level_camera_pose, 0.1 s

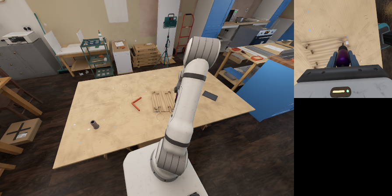R 270 642 581, 2 100 0, 0 0 -100, 35. Base. Head -19 48. Camera 824, 0 74 67, 100 0 0
R567661395502600500500500400035 B500500500 E500500

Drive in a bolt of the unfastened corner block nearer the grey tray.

R568661395503600500499500400000 E501500
